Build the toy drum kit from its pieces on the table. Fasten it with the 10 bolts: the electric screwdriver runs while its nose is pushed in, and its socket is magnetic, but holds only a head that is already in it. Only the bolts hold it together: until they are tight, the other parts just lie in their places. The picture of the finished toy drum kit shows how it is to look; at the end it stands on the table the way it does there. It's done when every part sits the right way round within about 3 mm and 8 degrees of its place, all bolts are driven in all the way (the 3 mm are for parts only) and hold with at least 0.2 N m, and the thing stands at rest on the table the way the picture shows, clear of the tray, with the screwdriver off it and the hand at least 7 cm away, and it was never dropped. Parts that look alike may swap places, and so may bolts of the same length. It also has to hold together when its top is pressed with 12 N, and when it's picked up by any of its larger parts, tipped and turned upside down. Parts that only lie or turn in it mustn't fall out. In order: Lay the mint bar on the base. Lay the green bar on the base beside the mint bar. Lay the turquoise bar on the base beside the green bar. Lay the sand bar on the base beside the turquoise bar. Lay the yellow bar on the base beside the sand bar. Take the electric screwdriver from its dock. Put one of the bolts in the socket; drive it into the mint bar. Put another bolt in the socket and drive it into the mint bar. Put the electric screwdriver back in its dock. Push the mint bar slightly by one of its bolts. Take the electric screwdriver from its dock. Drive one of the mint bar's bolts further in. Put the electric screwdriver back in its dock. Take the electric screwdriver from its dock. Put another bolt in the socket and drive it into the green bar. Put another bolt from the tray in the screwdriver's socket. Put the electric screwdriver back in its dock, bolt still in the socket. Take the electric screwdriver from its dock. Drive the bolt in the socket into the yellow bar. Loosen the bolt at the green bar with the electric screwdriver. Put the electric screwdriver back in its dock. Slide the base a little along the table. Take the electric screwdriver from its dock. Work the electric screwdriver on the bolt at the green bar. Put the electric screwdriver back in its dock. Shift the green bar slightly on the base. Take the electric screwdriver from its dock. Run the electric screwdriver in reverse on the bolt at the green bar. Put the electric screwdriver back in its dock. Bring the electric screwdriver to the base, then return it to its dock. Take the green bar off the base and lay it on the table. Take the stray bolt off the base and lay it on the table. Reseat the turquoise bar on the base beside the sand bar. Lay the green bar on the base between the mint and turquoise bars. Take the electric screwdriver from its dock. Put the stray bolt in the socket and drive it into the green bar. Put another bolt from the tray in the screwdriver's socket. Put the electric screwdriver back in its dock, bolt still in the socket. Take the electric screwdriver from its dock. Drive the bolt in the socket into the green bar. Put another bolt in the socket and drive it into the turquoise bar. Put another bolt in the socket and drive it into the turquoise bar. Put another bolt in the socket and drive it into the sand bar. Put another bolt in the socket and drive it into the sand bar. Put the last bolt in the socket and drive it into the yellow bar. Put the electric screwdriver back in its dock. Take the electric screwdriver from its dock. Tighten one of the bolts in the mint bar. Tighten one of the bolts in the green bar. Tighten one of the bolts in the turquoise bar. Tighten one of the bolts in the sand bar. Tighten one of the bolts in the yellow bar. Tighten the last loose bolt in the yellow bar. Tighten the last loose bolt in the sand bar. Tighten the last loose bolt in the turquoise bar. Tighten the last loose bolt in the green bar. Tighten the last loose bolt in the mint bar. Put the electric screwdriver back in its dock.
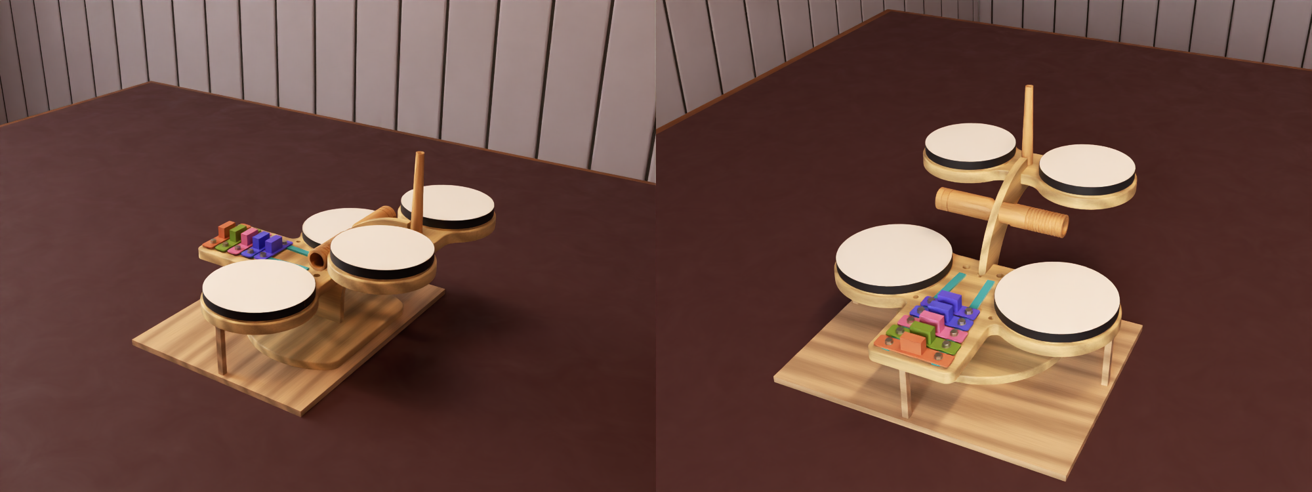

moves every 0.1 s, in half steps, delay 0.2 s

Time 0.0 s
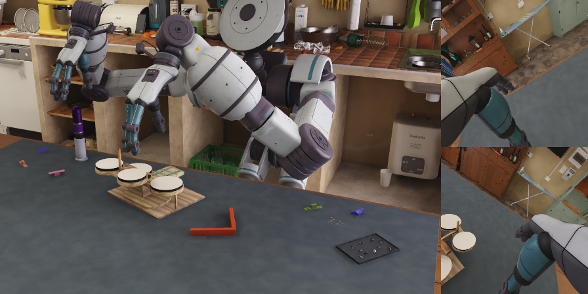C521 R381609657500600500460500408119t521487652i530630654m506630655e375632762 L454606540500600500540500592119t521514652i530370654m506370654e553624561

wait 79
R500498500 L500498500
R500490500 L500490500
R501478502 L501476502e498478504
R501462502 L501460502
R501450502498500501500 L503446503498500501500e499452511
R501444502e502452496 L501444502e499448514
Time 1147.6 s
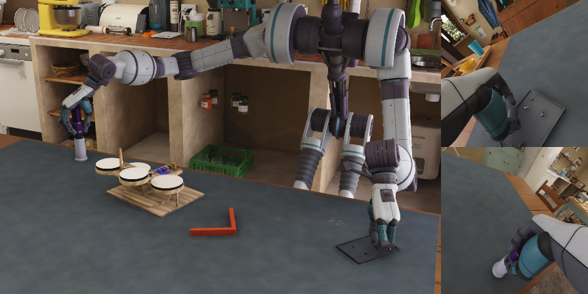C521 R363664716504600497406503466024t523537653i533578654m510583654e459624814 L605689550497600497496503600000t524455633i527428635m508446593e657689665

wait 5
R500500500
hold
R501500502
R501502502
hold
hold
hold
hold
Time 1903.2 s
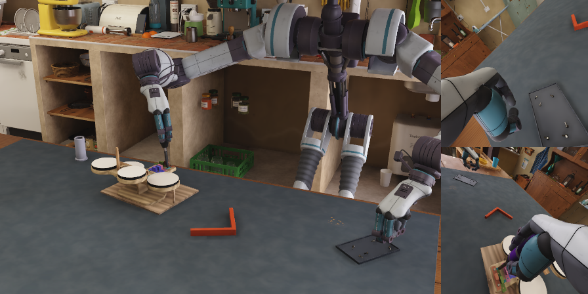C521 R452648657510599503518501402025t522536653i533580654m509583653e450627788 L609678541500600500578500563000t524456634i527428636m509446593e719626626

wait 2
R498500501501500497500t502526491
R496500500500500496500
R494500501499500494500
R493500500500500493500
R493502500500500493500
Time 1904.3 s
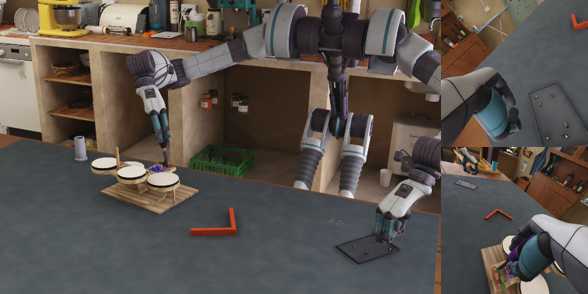C521 R450648657516599503518500402025t522536653i533580654m509583653e451628787 L609678541500600500578500562000t524456634i527428636m509446593e719626626

R493502500500500493500
R494500501
R494500501500500496500
R496502500500500496500
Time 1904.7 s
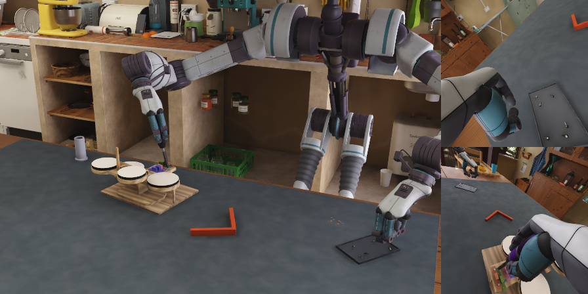C521 R448649657521598503518499402025t522536653i532580654m509583653e451629786 L609678541500600500578500562000t524456634i527428636m509446593e719626626

hold
hold
hold
hold
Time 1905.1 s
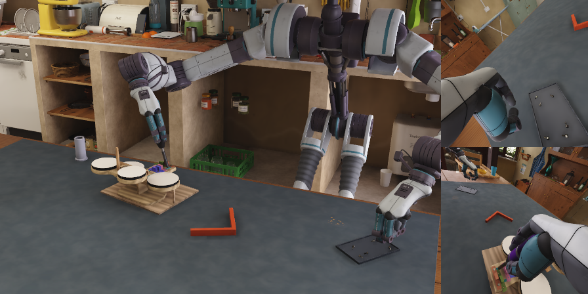C521 R448649657523597502518498402025t522536653i532580654m509583653e451629786 L609678541500600500578500562000t524456634i527428636m509446593e719626626

hold
hold
hold
hold
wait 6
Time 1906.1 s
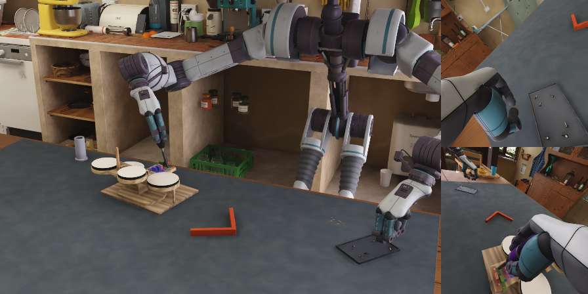C521 R448649657523597502518498402025t522536653i532580654m509583653e451629786 L609678541500600500578500562000t524456634i527428636m509446593e719626626

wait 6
R500500500500498500500
R500500500497486499500t501526491
R500500500494474499500
R500500500493468500500
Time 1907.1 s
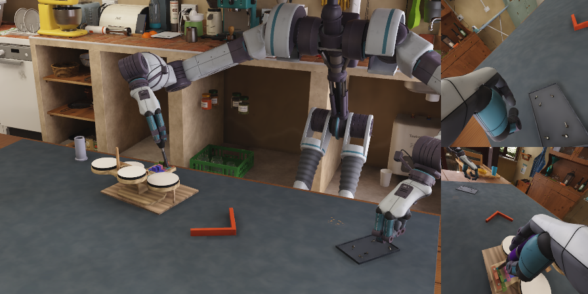C521 R448649657522597503522498402025t523536653i532580654m509583653e451630785 L609678541500600500578500562000t524456634i527428636m509446593e719626626

R498500501493468500500
R498500501493468500500
R499500498493468500500
R499500498494466499500
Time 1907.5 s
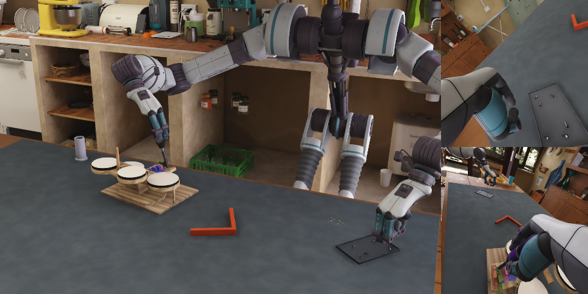C521 R447649658522598502544492410025t523536653i532580654m509583653e451632780 L609678541500600500578500563000t524456634i527428636m509446593e719626626

R500500500494470499500
R500500500496480500500
R500500500
Rt500526491
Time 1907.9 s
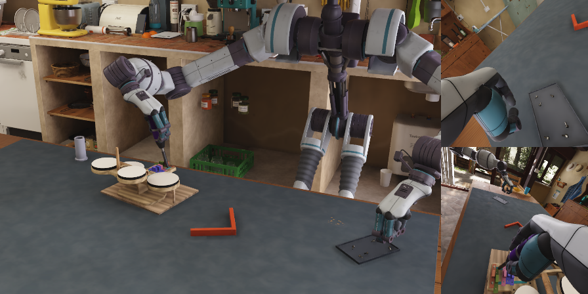C521 R447649658521598502561488422025t523536653i532580654m509583653e451634774 L609678540500600500578500562000t524456634i527428636m509446593e719626626

hold
hold
Ri499491498
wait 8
Rt499526491
hold
hold
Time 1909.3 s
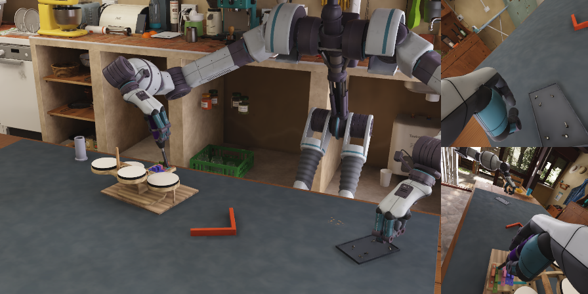C521 R447649658522598502561489422025t523536653i533580654m509583653e451634774 L609678541500600500578500563000t524456634i527428636m509446593e719626626

hold
hold
hold
hold
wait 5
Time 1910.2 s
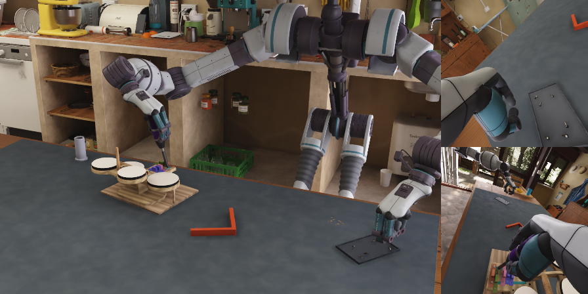C521 R447649658522598502561489422025t523536653i533580654m509583653e451634774 L609678541500600500578500563000t524456634i527428636m509446593e719626626

hold
hold
hold
hold
hold
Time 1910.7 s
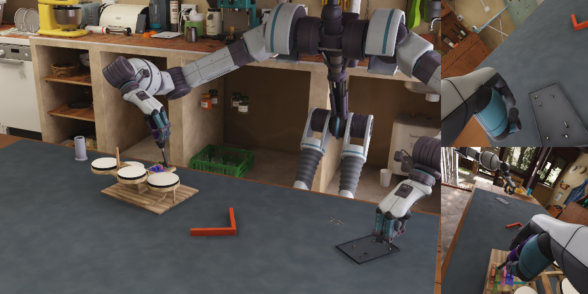C521 R447649658522598502561489422025t523536653i533580654m509583653e451634774 L609678541500600500578500562000t524456634i527428636m509446593e719626626

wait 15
Rt499526491
hold
hold
R500498500500496500500
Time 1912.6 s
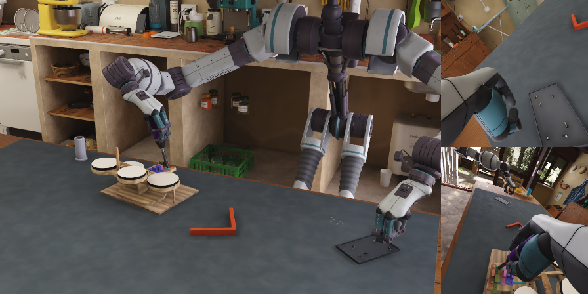C521 R447649658522598502561489422025t522536653i533580654m509583653e451634774 L609678541500600500578500563000t524456634i527428636m509446593e719626626

R500496500500494500500
R500496500500494500500
R500496500498496501500
R500496500498496501500
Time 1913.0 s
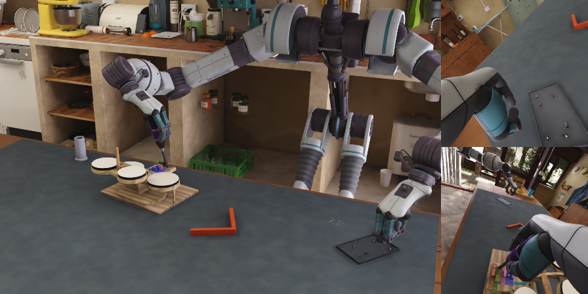C521 R447649657522598503564488424025t522536653i533580654m509583653e451634772 L609678540500600500578500563000t524456634i527428636m509446593e719626626

R501496502500494500500
R500494500500494500500
R500494500498494501500
R500494500497494499500i499491497
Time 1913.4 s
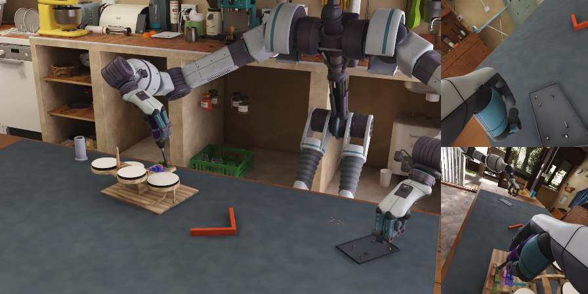C521 R447649657521598503566488426025t522536653i533580654m509583653e451634771 L609678540500600500578500563000t524456634i527428636m509446593e719626626

hold
R500494500500496500500
R500492500500494500500
R500492500498494501500
